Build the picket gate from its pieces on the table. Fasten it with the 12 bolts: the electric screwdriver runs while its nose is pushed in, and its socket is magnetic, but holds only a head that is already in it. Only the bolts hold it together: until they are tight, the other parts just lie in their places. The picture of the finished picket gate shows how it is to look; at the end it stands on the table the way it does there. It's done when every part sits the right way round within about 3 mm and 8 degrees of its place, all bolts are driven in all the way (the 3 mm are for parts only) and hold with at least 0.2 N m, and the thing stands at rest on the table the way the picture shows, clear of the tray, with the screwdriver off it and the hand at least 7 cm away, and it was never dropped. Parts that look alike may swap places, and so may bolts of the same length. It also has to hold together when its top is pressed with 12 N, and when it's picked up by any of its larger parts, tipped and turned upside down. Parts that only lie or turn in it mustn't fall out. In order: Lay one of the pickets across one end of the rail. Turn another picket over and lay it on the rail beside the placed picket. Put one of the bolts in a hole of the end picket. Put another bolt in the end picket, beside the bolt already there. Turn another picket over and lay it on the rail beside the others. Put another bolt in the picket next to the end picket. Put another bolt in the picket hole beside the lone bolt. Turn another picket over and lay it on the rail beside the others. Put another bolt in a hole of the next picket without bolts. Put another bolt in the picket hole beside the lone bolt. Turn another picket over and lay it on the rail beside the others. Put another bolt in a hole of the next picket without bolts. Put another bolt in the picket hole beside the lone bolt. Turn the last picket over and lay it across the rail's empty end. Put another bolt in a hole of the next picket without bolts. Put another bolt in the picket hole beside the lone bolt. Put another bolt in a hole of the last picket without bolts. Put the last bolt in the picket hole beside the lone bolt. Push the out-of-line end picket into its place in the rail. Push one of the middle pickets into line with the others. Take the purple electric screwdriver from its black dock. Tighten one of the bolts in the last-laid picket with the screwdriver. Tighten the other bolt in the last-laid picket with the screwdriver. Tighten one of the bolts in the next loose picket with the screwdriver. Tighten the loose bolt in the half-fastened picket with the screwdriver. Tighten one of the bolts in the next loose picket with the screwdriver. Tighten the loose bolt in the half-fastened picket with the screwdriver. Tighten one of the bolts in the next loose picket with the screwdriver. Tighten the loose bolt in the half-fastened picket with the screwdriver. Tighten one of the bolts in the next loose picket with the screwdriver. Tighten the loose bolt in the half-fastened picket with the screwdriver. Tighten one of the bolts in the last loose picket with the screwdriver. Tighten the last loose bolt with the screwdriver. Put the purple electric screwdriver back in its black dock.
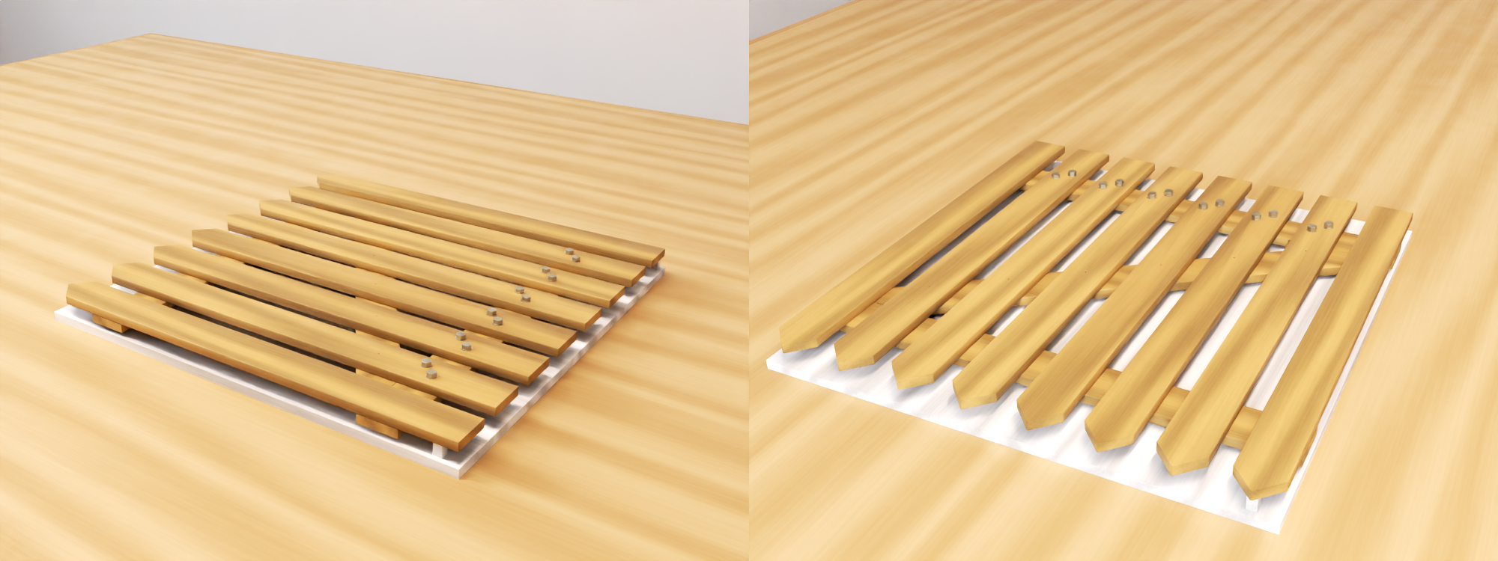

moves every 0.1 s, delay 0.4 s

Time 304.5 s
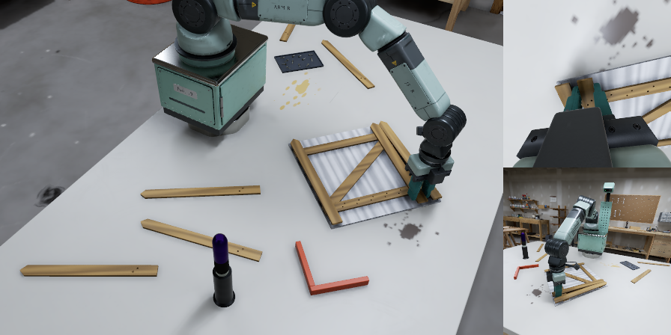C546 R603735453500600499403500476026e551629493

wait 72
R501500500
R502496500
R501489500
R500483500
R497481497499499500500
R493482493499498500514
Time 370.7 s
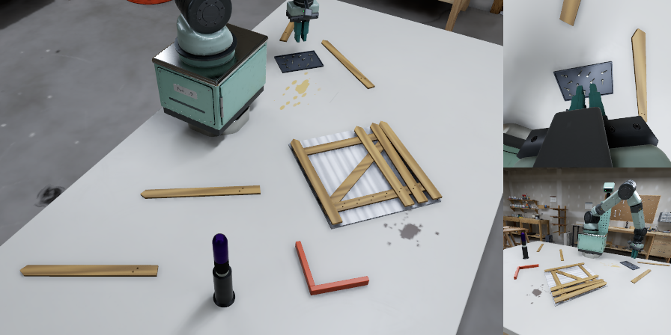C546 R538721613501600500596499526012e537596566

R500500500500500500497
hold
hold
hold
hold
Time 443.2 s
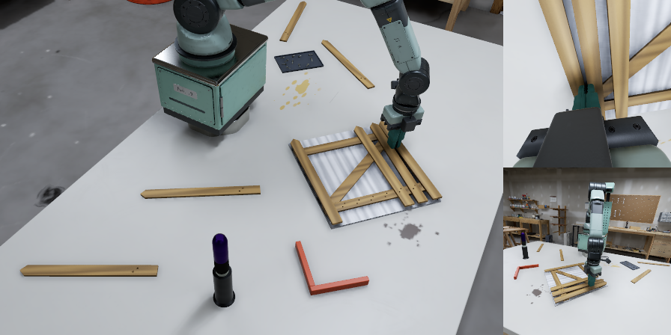C546 R596734498500600501403500474005e550609508

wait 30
R500500500500500500506
hold
R500498500
R500496500
R500493500
R500490500
R500488500
R500488498
R500488496
R501489488
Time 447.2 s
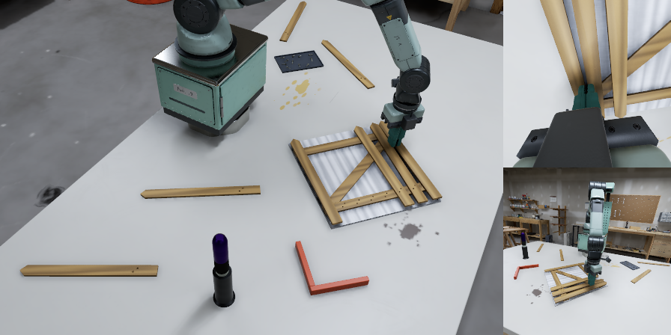C546 R596731498500600501403500474005e549607508

R503492479500499500500
R505494468
R506497460
R507500455500499500500
R508502454
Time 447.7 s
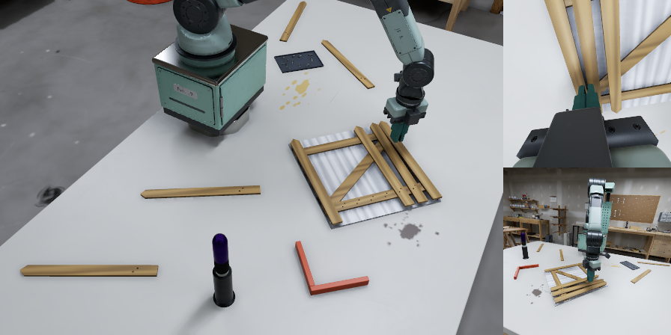C546 R597725493500600501404500474005e547604506

R508503455
R507503458499499500500
R506505464
R505508473
R503508482
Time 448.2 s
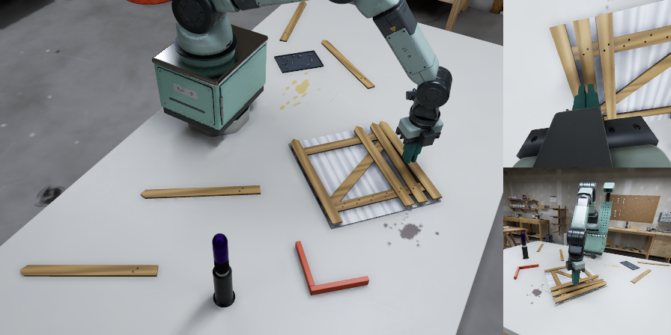C546 R600725472499600501404500472005e546609495

R502506492
R501503497
R501502499
hold
R500500500
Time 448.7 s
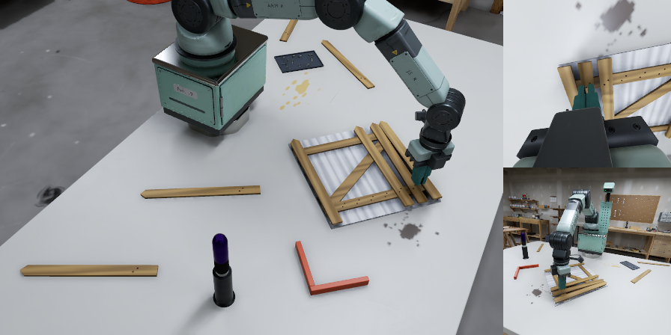C546 R603728458499600501404499472005e545620487

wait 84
R500501500
R501503500
R502504500
R501504500
hold
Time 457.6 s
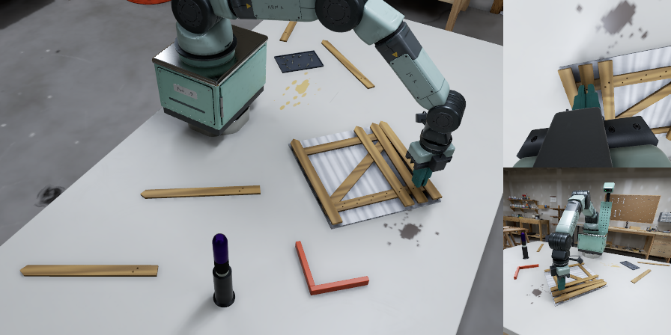C546 R603729457499600500404499472005e545621487

hold
hold
hold
hold
hold
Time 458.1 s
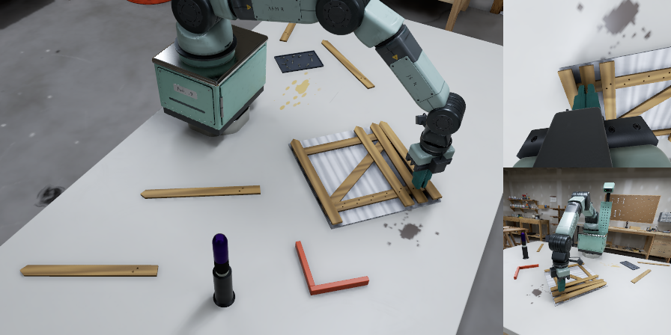C546 R603730457499600500404499472005e546622487

hold
hold
hold
hold
R501500499
hold
R501500500
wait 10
R499500501
hold
hold
hold
hold
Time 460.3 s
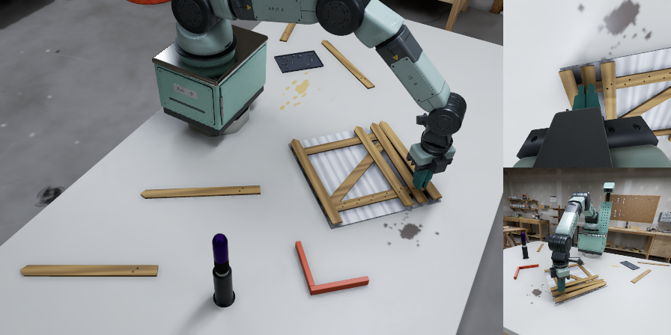C546 R604730457499600500404499472005e546623487

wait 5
R500502500
R500503500
R500504500
R500504500
R500504500
R500503500
R500503500
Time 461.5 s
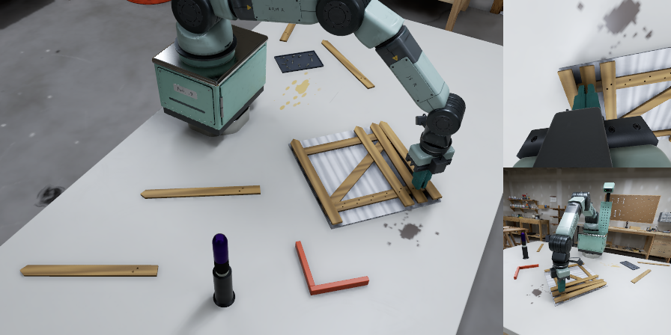C546 R604731457499600500404499472005e546623487

R500503500
R500504499
R500504499500500499500
hold
hold
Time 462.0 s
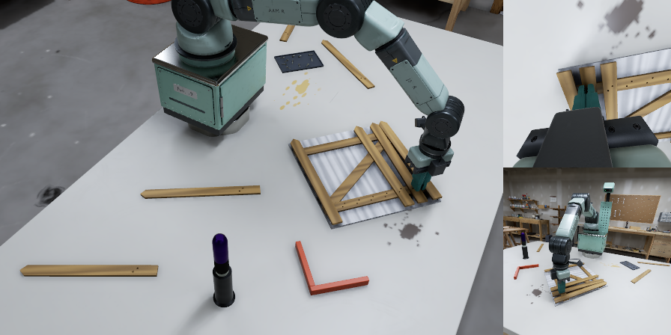C546 R604732457499600501404499472005e546624487

R500503500
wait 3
R500503500500500500500
hold
hold
Re504501507
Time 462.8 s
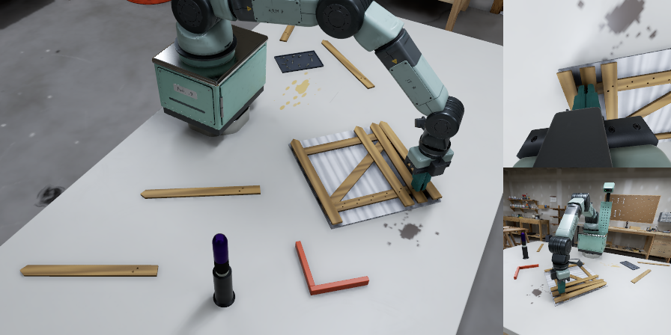C546 R604733457500600501404500471005e546624486

hold
R500502500
R499501500
R499500500
hold
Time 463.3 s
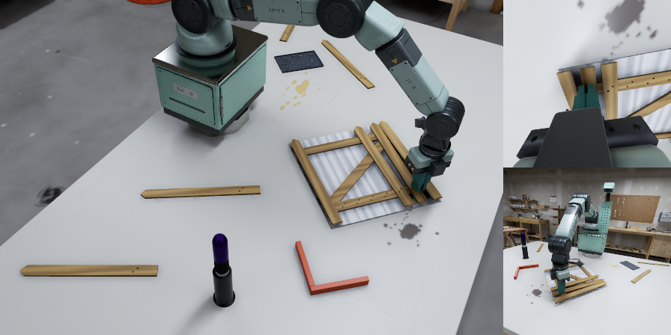C546 R604733457500600501404500471005e547625487

R500500500500500500514
R500500500500500500506
hold
hold
hold
